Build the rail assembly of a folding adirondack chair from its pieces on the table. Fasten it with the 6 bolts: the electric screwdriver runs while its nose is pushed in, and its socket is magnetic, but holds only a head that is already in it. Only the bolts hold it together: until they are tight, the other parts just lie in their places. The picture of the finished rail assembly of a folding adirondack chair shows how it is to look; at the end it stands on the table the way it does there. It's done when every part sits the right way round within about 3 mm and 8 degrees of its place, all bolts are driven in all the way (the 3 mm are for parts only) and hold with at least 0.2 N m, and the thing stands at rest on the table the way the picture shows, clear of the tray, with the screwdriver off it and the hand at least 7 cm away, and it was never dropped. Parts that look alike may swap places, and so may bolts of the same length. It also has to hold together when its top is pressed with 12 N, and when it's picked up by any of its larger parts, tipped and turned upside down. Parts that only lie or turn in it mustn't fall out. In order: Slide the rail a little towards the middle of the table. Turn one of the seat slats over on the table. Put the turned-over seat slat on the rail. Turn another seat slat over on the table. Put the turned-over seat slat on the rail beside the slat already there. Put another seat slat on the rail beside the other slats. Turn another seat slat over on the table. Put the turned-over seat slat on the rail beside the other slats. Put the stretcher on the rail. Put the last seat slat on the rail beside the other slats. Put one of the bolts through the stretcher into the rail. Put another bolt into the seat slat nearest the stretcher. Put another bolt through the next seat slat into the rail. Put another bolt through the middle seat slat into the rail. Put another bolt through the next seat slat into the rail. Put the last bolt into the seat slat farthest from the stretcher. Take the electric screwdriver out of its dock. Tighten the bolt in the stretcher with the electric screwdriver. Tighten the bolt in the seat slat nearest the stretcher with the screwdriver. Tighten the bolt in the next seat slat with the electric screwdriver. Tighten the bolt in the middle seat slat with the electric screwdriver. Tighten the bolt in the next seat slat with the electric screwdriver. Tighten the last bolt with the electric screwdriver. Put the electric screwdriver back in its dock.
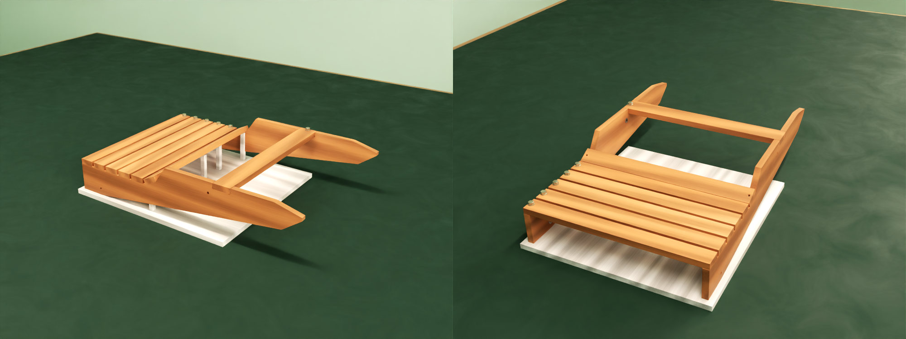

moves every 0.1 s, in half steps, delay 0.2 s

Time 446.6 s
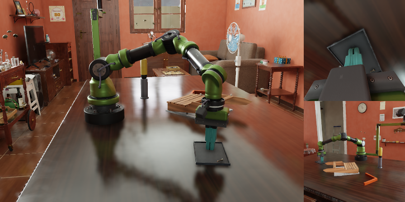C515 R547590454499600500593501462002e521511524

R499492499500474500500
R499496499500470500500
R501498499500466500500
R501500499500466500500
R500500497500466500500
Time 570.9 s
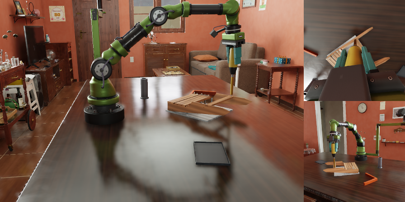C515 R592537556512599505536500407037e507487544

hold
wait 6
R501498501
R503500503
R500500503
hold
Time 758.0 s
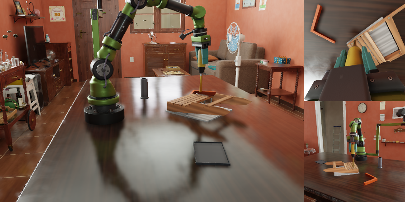C515 R562541584513599504536499407038e486470547

R500502500
hold
hold
hold
hold
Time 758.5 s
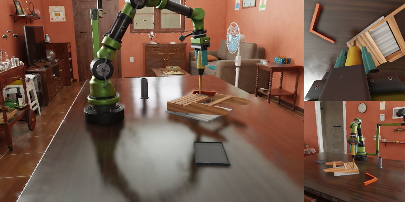C515 R562542584513599504536499407038e485470547

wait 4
R500500497
R499502496
R497502494
R497502497499500501500
hold
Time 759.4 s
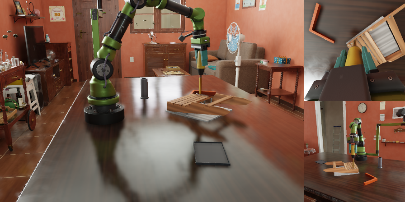C515 R561543583513599504536499407038e485470547

R497500500
hold
hold
hold
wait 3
R497500497
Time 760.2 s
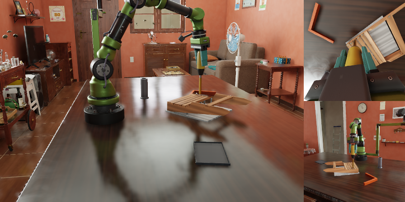C515 R561543583514599504536498407038e485470547

hold
R496500498
hold
hold
hold
hold
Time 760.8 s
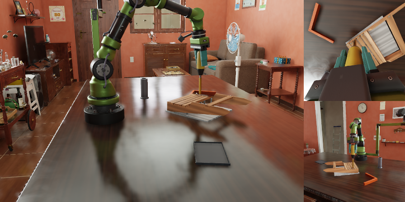C515 R561543583514599504536499407038e484469547

hold
R499500499
R500500500
R501502501
hold
R500500503
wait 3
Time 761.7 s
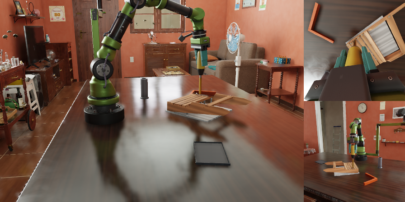C515 R561543583513599503536498407038e485470547

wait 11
R501502501
hold
hold
hold
hold
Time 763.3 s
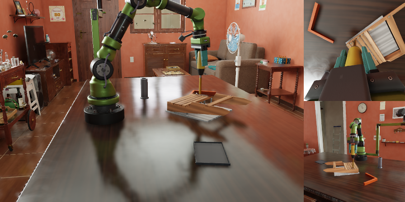C515 R561543583513599503536498407038e486470547

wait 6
R500500500
R499498499
R500496497
R500494500
hold
hold
hold
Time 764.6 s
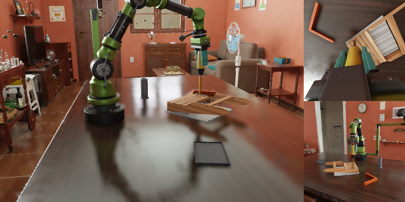C515 R561542583513599503536499407038e485470547

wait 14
R501498501
R501500501
R500502500
R500502500
hold
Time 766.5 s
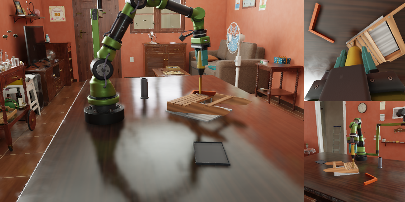C515 R562542583513599503536499407038e486470547

R500502500
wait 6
R500500500
R500498500
R500494500
R500488500
R504484502501498499500
R507484505
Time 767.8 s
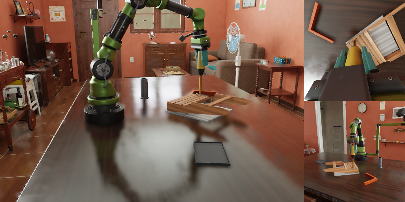C515 R561542583513599503536499407038e485470547

R507488505
R504492504499500499500
R501494501
hold
hold
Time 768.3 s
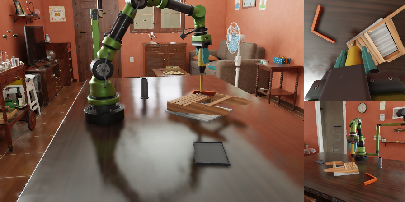C515 R563540584514599503537498407038e486471548

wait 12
R500500500
R497502500
R494506500
R493508498
R493510498
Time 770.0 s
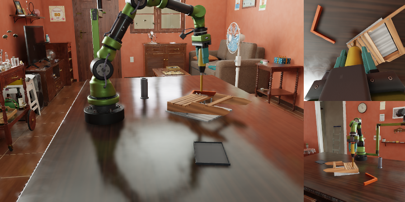C515 R562540584514599503537498407038e486470548

R497508500
R500504500
R500502500
hold
R500500500
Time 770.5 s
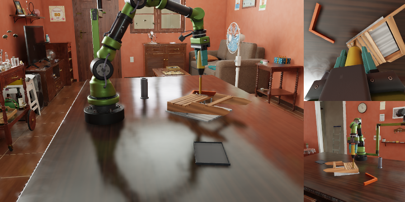C515 R562542584514599503537498407038e485470547

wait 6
R497502500
R497502497
R496502496
hold
hold
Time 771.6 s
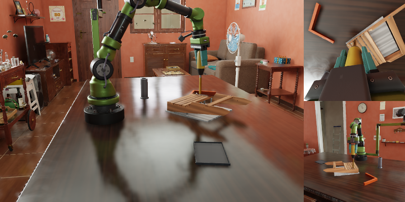C515 R561543583514599503537498407038e485470547

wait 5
R499500499
hold
R497500497
hold
hold
hold
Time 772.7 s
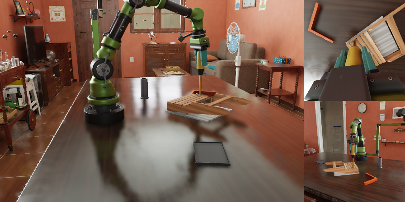C515 R561543583515599504537498407038e484469547

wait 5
R500500503
R503500503
R503500503
hold
hold
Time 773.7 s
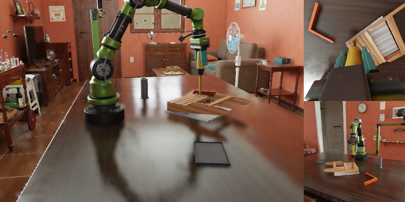C515 R561543583514599503537498407038e485470547

hold
hold
R501500501
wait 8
R500500503
hold
R501502501
hold
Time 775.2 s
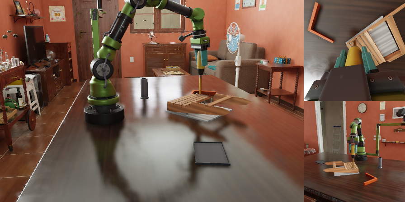C515 R561543583513599503537497407038e485470548

hold
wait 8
R500498500
R500496500
R500494500
hold
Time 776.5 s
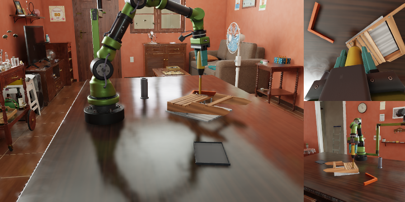C515 R561543583513599503537498407038e485470547

R501496501
hold
hold
hold
hold
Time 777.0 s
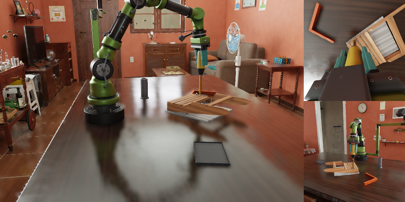C515 R561542584514599503537498407038e485470547

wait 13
R500500500
R500502500
hold
R500502500
hold
hold
hold
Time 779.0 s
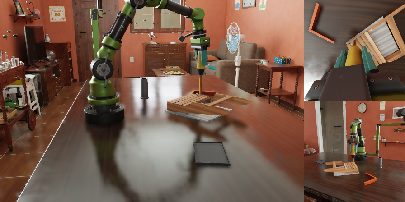C515 R562542584514599503537498407038e485470547

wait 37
R500500500
R500498500
R500496500
R501496501
hold
R501498501
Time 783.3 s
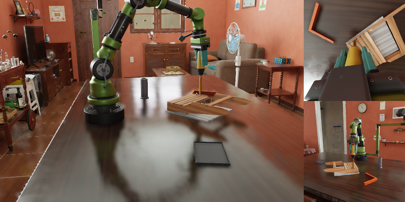C515 R561542584514599503537498407037e485470547

hold
R500500500
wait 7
R499500499
R497502497
R497502497
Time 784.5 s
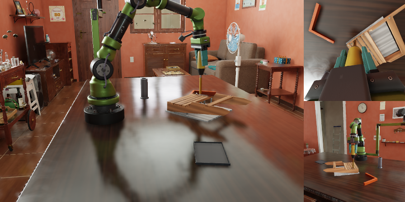C515 R562542584514599503537498407038e485470547

R497502497
hold
hold
hold
hold
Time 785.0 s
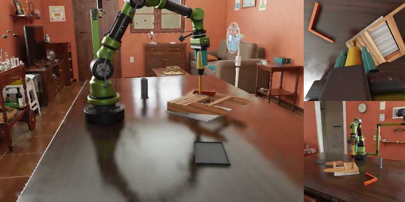C515 R561543583514599503537498407038e485470547

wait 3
R499500499
hold
R497502497
hold
R497502497
hold
hold
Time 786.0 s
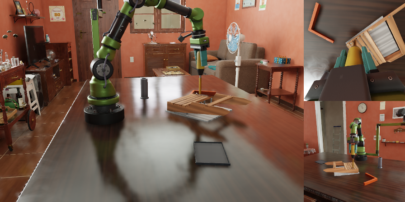C515 R561543583515599504537498407038e484469547

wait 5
R500500500
R501500501
R500500503
R501500504
hold
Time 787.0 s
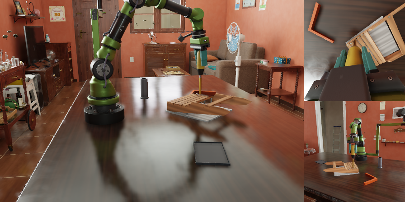C515 R561543583514599504537498407038e484470547

hold
hold
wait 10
R501500501
R501498501
hold
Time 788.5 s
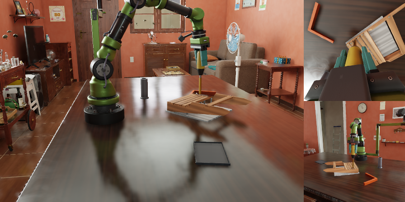C515 R561543583514599503537498407037e485470547

R501500501
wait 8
R501502501
R501504501
R501506501
R500508503
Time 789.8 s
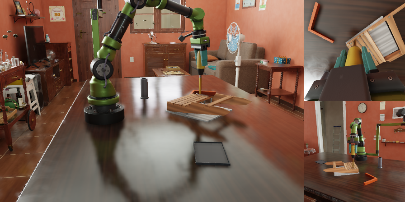C515 R561543583513599503537498407037e485470548

R500508503
hold
hold
hold
R500502500503500500500
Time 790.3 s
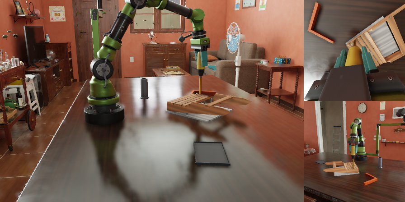C515 R561543584514599503537498407037e485470548

R500500500
R499498501
R499498501
hold
R500498500
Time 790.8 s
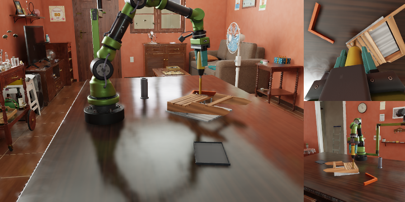C515 R561543584514599503537498407037e485470547

hold
hold
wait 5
R499498499
hold
R500500500
